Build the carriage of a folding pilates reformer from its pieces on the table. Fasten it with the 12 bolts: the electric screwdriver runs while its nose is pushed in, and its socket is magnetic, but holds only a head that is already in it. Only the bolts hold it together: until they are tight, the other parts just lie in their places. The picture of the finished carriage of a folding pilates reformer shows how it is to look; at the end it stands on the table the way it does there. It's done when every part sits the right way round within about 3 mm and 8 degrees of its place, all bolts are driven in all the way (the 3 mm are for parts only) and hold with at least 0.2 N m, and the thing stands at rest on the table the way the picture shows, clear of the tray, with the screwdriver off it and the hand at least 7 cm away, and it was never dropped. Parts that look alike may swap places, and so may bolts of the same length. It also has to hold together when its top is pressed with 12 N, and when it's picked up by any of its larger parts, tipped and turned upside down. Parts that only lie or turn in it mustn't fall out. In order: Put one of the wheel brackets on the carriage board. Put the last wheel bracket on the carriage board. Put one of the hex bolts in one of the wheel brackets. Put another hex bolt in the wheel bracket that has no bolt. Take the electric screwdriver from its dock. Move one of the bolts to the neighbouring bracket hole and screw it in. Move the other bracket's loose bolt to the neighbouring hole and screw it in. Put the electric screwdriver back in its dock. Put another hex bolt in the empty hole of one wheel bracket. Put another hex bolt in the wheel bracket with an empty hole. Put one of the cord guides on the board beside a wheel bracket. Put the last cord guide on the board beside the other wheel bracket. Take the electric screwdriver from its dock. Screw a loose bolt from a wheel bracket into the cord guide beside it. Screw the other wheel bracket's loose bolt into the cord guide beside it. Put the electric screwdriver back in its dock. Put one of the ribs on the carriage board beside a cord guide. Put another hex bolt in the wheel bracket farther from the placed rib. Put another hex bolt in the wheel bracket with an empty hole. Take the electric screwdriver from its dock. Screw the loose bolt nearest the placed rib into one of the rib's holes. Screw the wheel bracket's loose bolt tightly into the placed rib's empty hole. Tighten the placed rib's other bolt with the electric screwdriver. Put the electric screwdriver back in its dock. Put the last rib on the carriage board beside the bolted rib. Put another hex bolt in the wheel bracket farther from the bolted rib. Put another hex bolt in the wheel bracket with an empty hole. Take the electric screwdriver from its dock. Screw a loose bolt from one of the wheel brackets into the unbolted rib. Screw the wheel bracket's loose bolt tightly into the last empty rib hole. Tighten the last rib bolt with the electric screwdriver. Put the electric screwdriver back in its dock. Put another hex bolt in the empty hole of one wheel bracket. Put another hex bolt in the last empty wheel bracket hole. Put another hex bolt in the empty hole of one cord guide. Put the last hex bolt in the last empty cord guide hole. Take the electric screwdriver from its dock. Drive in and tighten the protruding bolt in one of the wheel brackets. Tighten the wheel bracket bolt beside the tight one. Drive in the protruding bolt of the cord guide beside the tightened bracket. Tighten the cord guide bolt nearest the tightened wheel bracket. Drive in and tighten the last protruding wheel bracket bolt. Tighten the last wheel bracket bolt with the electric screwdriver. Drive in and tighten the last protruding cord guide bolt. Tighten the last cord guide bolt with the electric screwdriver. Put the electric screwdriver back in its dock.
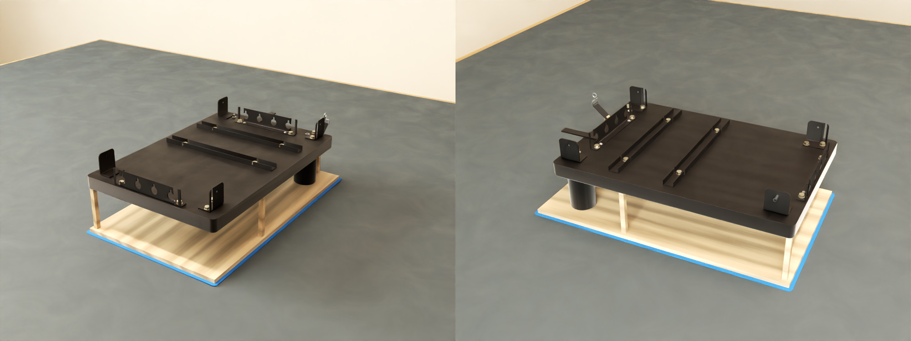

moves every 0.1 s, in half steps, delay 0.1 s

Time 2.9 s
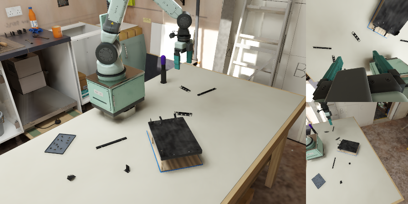C530 R535635579500600499434500425094e469528585

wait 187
R498496499
R496486495
R490478485
R478482467
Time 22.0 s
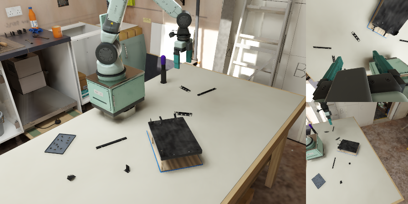C530 R534632577500600499434500425094e467527585

R463496447
R453516429
R449530420500500500460
R447538415500500500460
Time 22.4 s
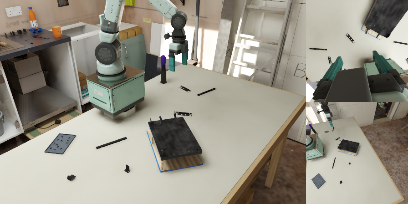C530 R525635564500600500434500425094e463526582

R451542417500500500460
R453546418500500500466
R453548418
R453550418
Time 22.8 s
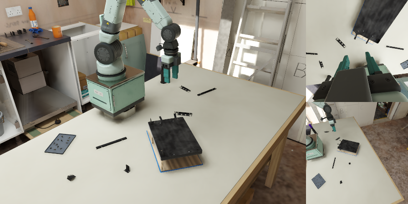C530 R515645547500600500434500424046e466528575

R454550416
R454550416
R454548416
R453548418
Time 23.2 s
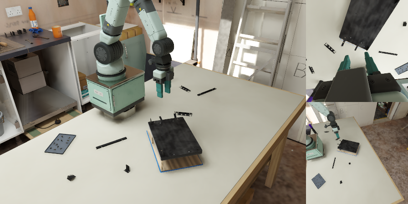C530 R506655529500600500434500424046e471532564

R453546420
R451546417
R452546419
R448546417499498502500
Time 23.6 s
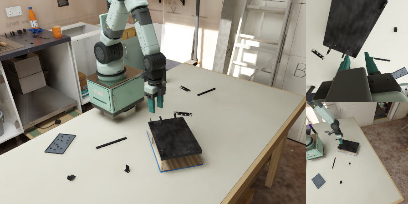C530 R496665512500600500434500424046e472538550

R447546419
R446544421
R444546420
R445544423498500499500
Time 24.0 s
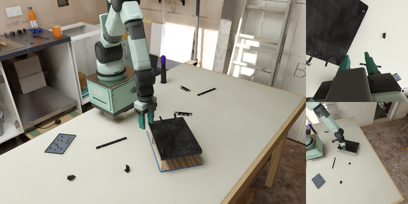C530 R484675495499600500435500424046e469546534

R444546424
R442548423
R443552426
R449552436
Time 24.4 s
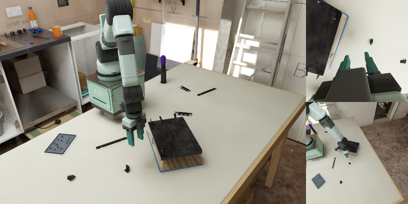C530 R473685479500600500435500424046e463557521

R456552447
R469548462
R479546472
R492538486
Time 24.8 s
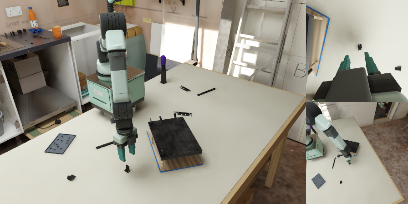C530 R465696470500600500435500424046e459567512

R496528495
R498514499
R500504500
hold
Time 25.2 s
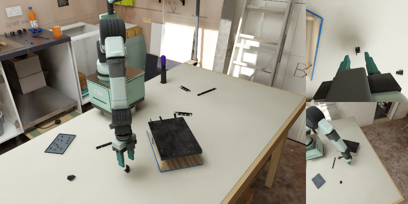C530 R465699469500600500435500424046e459570510

hold
Re483500497
hold
hold
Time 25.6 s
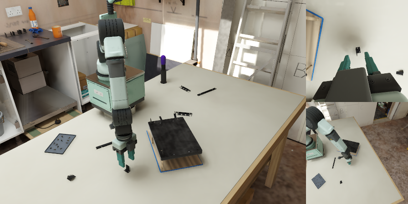C530 R465699469500600500435500424046e457570510

hold
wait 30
R501504498500500500466
R504514498
R505528499500498500500
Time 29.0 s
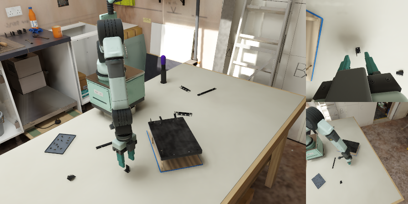C530 R466700469500600500435500424042e457571509

R504538500
R503540499
R501536498
R500526500
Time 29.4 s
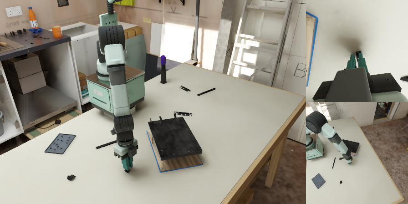C530 R466708469500600500436500423012e458577506

R500512500
R500504500500500500488
hold
R500500500
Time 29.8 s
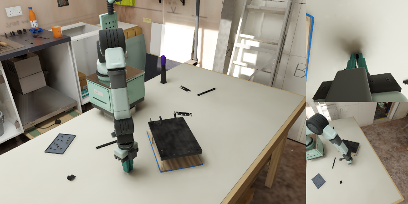C530 R466709469500600500436500423001e458578506

hold
hold
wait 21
R500498500
R500482500
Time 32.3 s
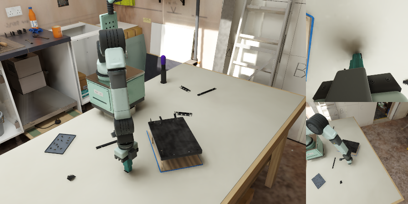C530 R466709469500600500436500423000e458578506

R502464501500502500500
R510438499500506500500
R521420500500510500500
R541412500500516500500
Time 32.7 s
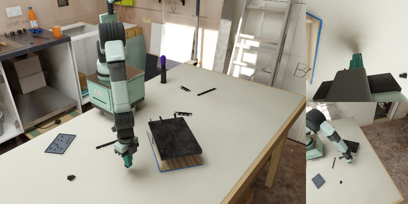C530 R468698469500600500433500426000e459569510

R562416501500520500500
R577432502500522500500
R590442503500522500500
R598458505502524501500
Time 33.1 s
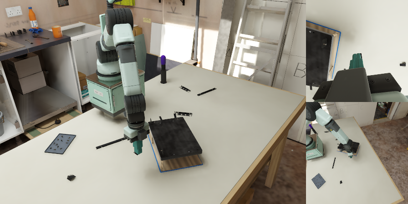C530 R483683470500600499422499437000e468561519

R604466507502526501500
R607478510500526500500
R606484512500526500500
R608490516500526500500
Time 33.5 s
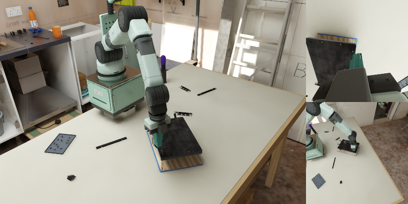C530 R506677472499600500412499453000e481562526

R606492516500526500500
R605496521500524500500
R604500523500522500500
R597510523501518498500
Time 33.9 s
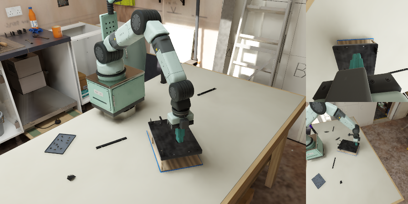C530 R527676476499600500405499469000e494568531

R588520523499516497500
R560534516498512499500
R538544510500508500500
R514542503
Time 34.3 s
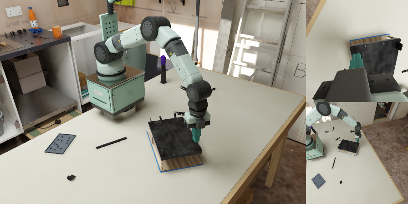C530 R541682480499600500402499478000e502576533

R506532501
R500518500
R500508500
hold
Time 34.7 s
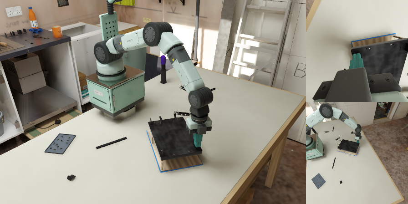C530 R542687480500600500402500478000e503579532

hold
Re491496492
hold
hold
hold
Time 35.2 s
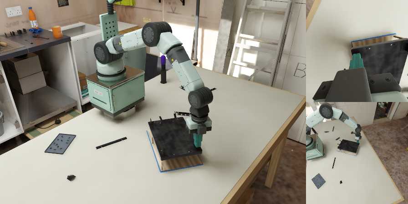C530 R542687480500600500402500478000e502579531

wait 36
R503504499
R504510500
R504514500
R502514501
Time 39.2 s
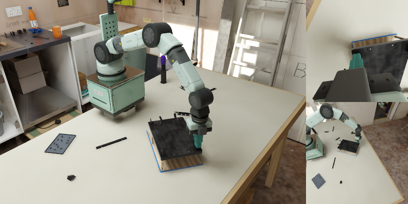C530 R543689480500600500402500478000e502580531

R500510500
R500506500
hold
R500502500
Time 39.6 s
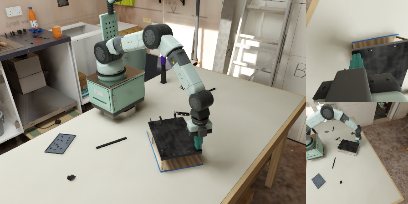C530 R543690480500600500402500478000e502581530

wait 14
R500502500
hold
hold
hold
hold
hold
hold
hold
hold
hold
R500500500500500500514
R500500500500500500506
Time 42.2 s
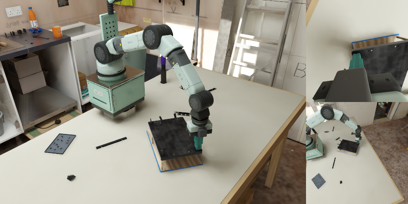C530 R543690480500600500402500478004e502582530

R500502500500500500524
hold
R500500500
hold
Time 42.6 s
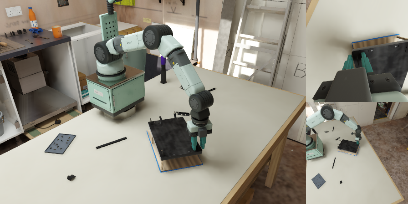C530 R543690480500600500402500478028e502582530

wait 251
R500498500
R500484500
R500464500
R494442499500498500500
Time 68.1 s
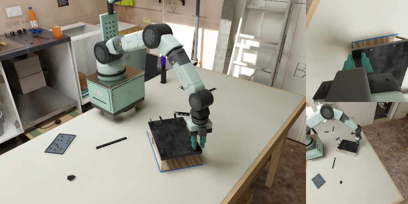C530 R543687480500600500402500478028e502579531

R481428496500494500500
R457430491500488500500
R431440488500484500518
R410456483500480500500
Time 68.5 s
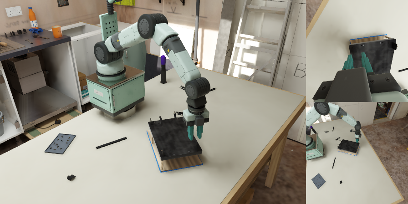C530 R534673478500600500404500471028e495567532

R401472480502478501500
R395486479502476501500
R394494481500474500500
R391500482499472502500
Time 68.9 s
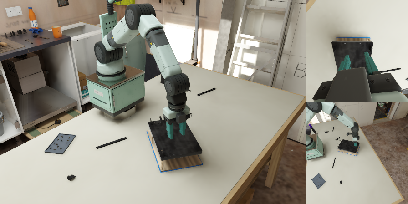C530 R510669474500600500412500453046e482559529

R394504484499472502500
R393510483496472502500
R391512482495472504500
R393514485495472504500
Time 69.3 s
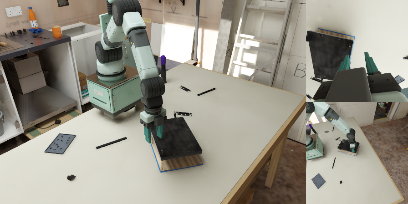C530 R487671470498600497424497436046e470555525

R391516486494472506500
R392518487494474506500
R392520487494478506500
R390522488493480508500
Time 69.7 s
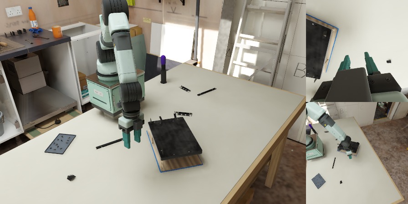C530 R467674467496600493435492424046e458553522

R393522490493482508500
R393522490493486508500
R391524489493490505500
R392526491493496505500
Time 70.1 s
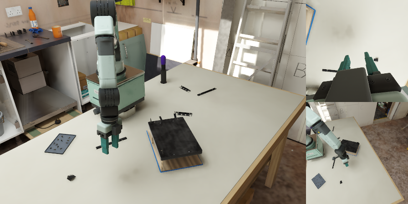C530 R442680464492599487445485418046e447555519

R395526491495500504500
R392528491495500504500
R398530490496500502500
R402534490
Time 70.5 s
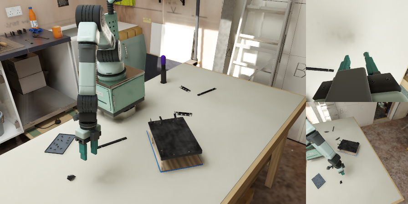C530 R423685462490598484445481418046e435559515

R414536490499500502500
R432542491
R454544492
R477540496
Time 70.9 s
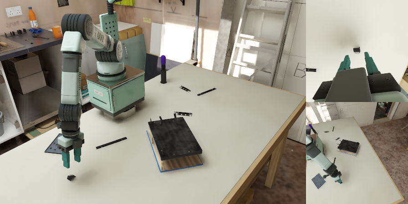C530 R408695460489598484445481418046e424566511

R489532499
R498518499
hold
R500502500
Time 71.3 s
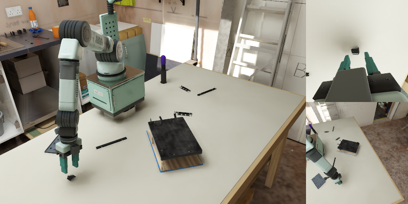C530 R407698460489598484445481418046e423570509

hold
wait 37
R500502500500500500481
R502512501500502500500
R502522504500504500500
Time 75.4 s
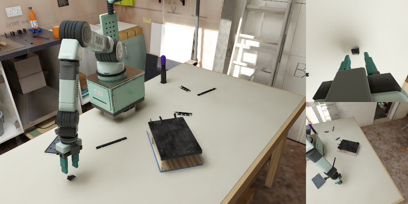C530 R407700460489598484445481419027e423571509

R504532505500504500500
R504534505500504500500
R504530505
R502520501
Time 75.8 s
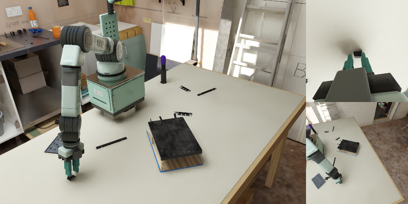C530 R408706461489598485443481420027e424575506

R500516500
R500510500
hold
hold
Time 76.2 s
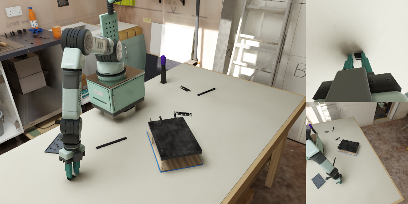C530 R408707461489598484443480420027e425577505

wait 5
R499504497
R497502494
R494500490
R493500489
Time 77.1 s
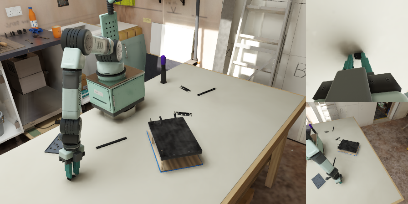C530 R407707460488598484443481420027e424577505

R494502490
R495504493
R495502493502500497500
R495498493505500496500
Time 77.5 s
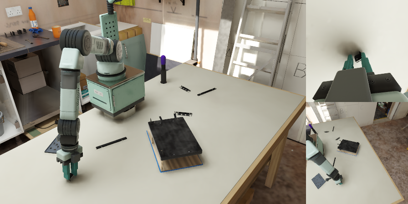C530 R406707458490598485443482420027e422577505

R495494493507500495500
R495492493507500495500
R492492493507500495500
R495492493506500494500
